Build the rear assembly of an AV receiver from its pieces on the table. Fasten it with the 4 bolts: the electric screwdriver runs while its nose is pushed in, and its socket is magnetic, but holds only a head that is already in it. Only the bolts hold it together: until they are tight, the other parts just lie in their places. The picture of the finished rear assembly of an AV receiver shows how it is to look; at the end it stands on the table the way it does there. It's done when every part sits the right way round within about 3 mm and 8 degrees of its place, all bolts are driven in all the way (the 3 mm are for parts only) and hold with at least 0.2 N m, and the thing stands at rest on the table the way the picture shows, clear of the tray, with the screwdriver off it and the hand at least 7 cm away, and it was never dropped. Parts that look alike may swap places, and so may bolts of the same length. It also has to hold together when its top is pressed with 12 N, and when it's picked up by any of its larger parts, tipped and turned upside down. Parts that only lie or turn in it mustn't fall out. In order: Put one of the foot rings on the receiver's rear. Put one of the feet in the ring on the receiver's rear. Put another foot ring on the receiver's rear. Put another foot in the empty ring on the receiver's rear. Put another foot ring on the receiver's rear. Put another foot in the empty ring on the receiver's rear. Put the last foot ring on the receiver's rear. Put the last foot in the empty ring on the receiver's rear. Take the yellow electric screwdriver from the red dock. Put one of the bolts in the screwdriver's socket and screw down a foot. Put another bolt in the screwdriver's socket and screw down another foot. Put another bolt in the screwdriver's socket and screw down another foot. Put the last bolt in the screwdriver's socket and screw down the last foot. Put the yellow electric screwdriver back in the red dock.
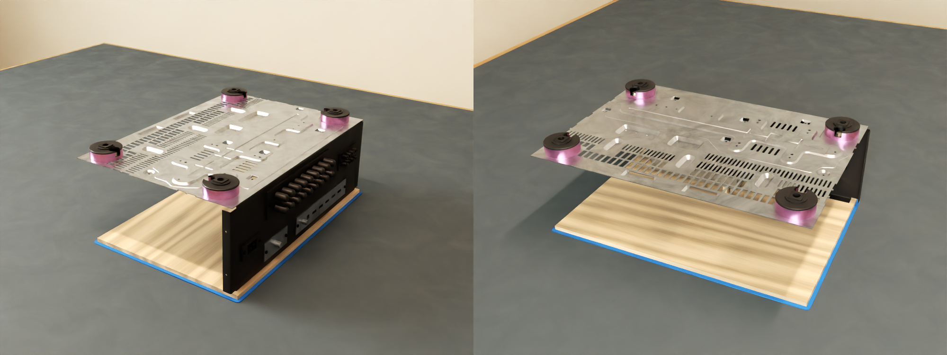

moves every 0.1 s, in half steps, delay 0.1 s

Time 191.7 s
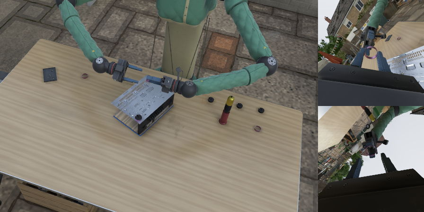C552 R494819548595500468528453584056e385797676 L507821546405505532519587545037e672821584

R401500537460500514500 L531538527471504453500
R406500536458500512500 L531542527471506453500
R409498533460500512500e484512543 L534542526472506451500
R426498526467500512500 L536542525472506451500e487392477
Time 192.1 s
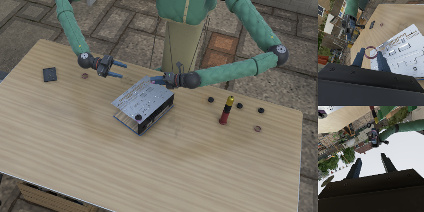C552 R474820556595500468532483593056e379799690 L513830552414542530549583525037e679798580

R448496518476500509500 L538540525472506451500
R471496511486500504500 L539536523474508451500
R490498505493500502500 L540540526475510449500
L540538526476512450500
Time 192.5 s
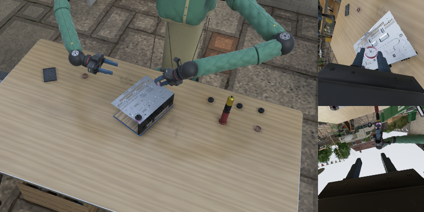C552 R463820559595500468532499595056e377799698 L521840557437574522577564507037e677776577

R504496501 L542536526479512449500
L541534528479512449500e434438478
L542532526479512449500
L540532526480514451500
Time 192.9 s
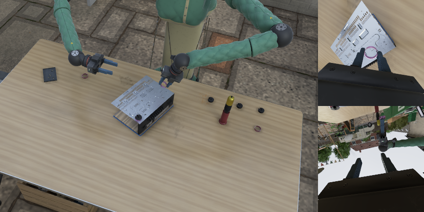C552 R463820559595500468532500595056e377799698 L530848562470595512595532492037e668760573

L537534523482512452500
L528536518485510463500e424476481
L515536511
L506526508499502496500
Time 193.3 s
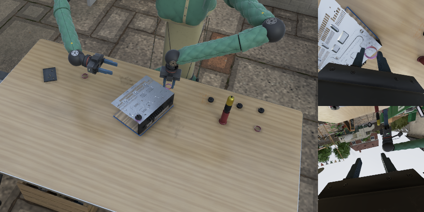C552 R463820559595500468532500595056e377799698 L536856565499600500598501482037e654751570

L504512506
L501500503
hold
hold
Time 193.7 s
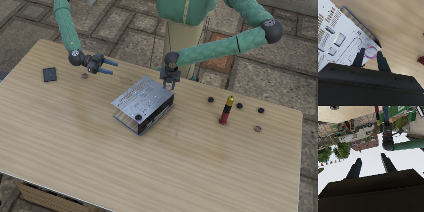C552 R463820559595500468532500595056e377799698 L537859566500600501598500482037e653752570

hold
hold
hold
hold
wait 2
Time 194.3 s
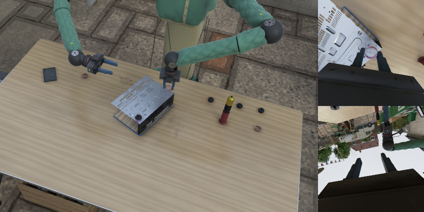C552 R463820559595500468532500595056e377799698 L537859566500600501598500482037e653752569

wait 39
L502500501
L504514501
L504530499498500499500
L504536499
L504532501
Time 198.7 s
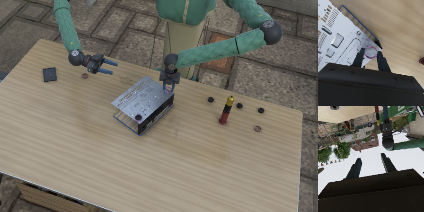C552 R463820559595500468532500595056e377799698 L537864565500600500598500482037e652754569

L504520501
L501510503499500502500
hold
hold
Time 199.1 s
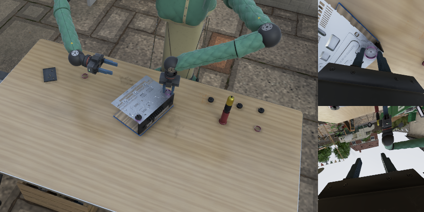C552 R463820559595500468532500595056e377799698 L537868565500600500598500482037e651757568

hold
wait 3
L504500501500500500520
hold
hold
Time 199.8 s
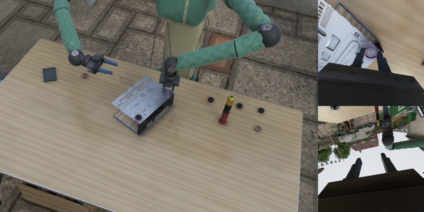C552 R463820559595500468532500595056e377799698 L537868565500600500598500482043e651757568

hold
L497492501
L499476502e492490499
L511462504499504502500
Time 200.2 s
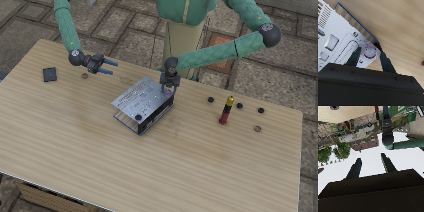C552 R463820559595500468532500595056e377799698 L537868565500600500598500482057e651757568

L544464508500520500500
L574474512500536500500
L594486516500544500500e578498526
L600492516500546500500
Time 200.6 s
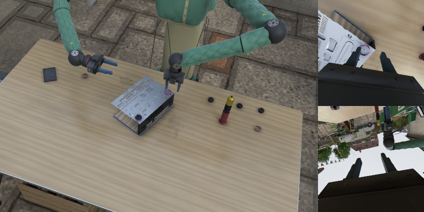C552 R463820559595500468532500595056e377799698 L545861567500600500595500468057e661753572

L599498518500548500500
L599504520500548500500e582510540
L599502520500548500500e586518545
L597498519501546498500e595542550
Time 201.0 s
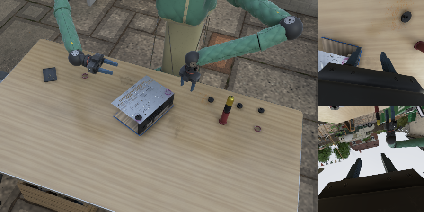C552 R463820559595500468532500595056e377799698 L567861570499600500577501437057e682753581

L601498519501548498500
L599500514500548500500
L593506512500548500500e581536562
L587520512501550498500
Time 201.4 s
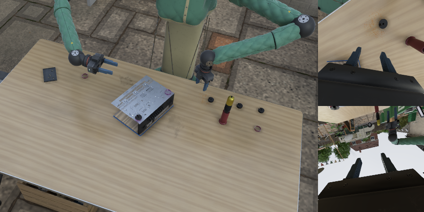C552 R464820559595500468532500595056e377799698 L588861573499600500550500414057e704760594

L568546512501552498500
L549566510500552500500
L533580509500546500500
L519574506498536499500
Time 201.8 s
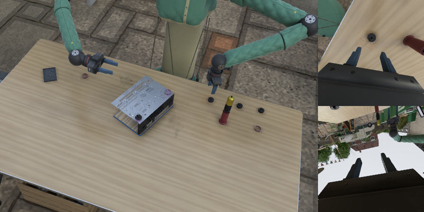C552 R464819559595500468532500595056e377799698 L603871575499600500514500401057e716767605

L509558505498520499500e488534485
L503536503500506500500e492536491
L503514503
hold
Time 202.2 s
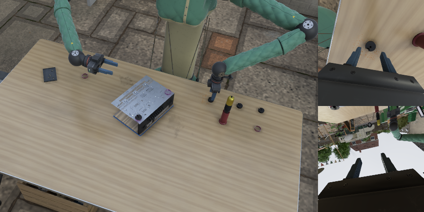C552 R464820559595500468532500595056e377799698 L606884576500600500497500400057e716774605

hold
hold
hold
hold
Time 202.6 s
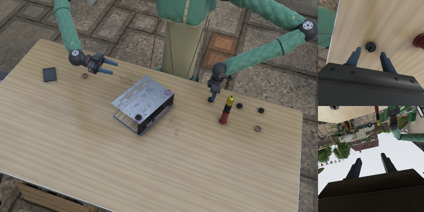C552 R464820559595500468532500595056e377800698 L606884576500600500498500400057e716775605

hold
hold
hold
L499498502
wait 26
L501500503
L501512503
L501524504501498498493
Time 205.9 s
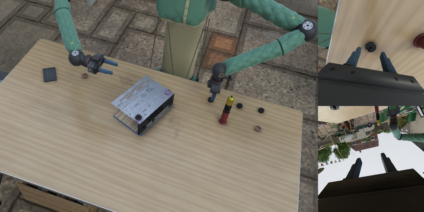C552 R464820559595500468532500595056e377800698 L606885576500600500498500400057e716775605

L501530504
L501530504
L501520503
L501508503498500499500
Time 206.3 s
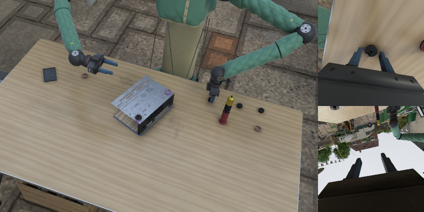C552 R464820559595500468532500595056e377800698 L606892576501600501498501400050e714777603

L501502503
hold
hold
L499498502500500500483
hold
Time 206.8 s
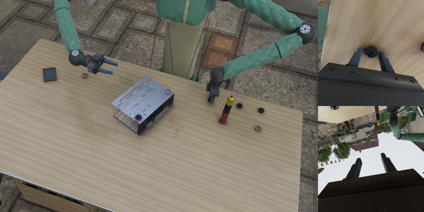C552 R464820559595500468532500595056e377800698 L606893576501600500498500400050e714778602

hold
hold
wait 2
L501496503500500500494
hold
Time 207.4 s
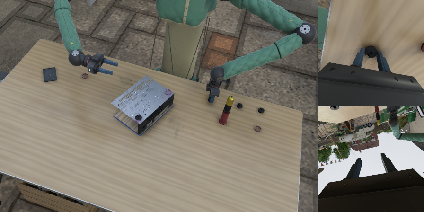C552 R464820559595500468532500595056e377800698 L606893577501600500498500400037e714778602

hold
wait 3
L499492502
L499474502
L489454501
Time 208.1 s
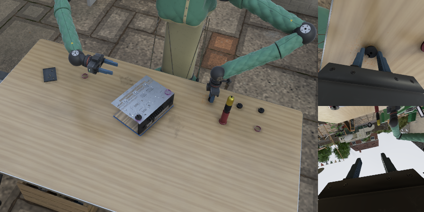C552 R464820559595500468532500595056e377800698 L606892577501600500498500400036e714778603

L461444496500502500500e470478471
L432440488500504500500
L415448484500506500500
L410456485500508500500e421484434
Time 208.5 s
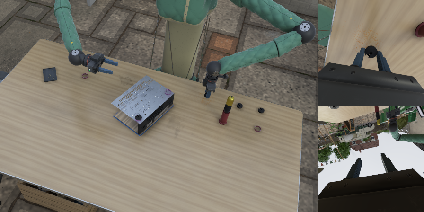C552 R464819559595500468532500595056e377798698 L596880575501600500497500400036e710773598

Re504512489 L406452484500508500500
L410454485500506500500e414480440
L409456489499506502500
L406448486499506502500
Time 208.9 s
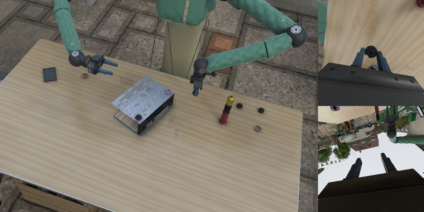C552 R464820559595500468532500595056e377800698 L576872571501600500491500400036e694770586

L410454487500506500500e409480449
L408454484500506500500
L409452483499506502500
L413458484499506502500e413484465
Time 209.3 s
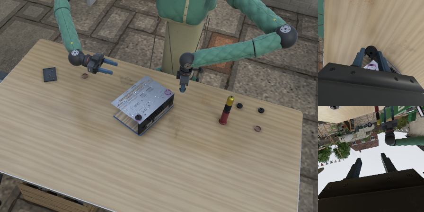C552 R463820559595500468532500595056e377799698 L556861568501600501487501401036e676764576

L415454484499506502500
L430466489500506500500
L457494496
L485516501
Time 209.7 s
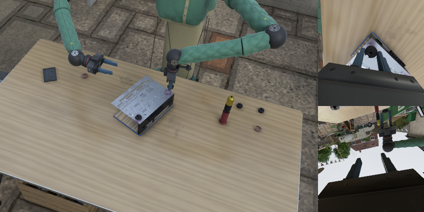C552 R463820559595500468532500595056e377799698 L538854565501600501482501402036e660760570

L500514500
hold
hold
hold
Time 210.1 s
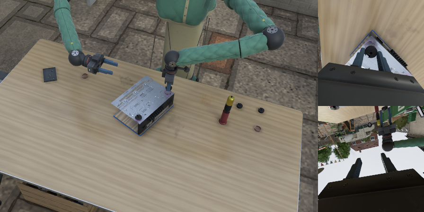C552 R464820559595500468532500595056e377799698 L538857564501600500482501402036e657762569

hold
hold
hold
hold
hold
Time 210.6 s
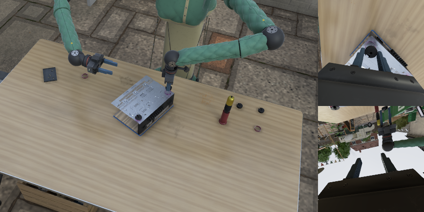C552 R463820559595500468532500595056e377799698 L537857564501600500482501402036e657762569

hold
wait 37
L501506503497500491500
L503518503495500477500
L501522504494500468500
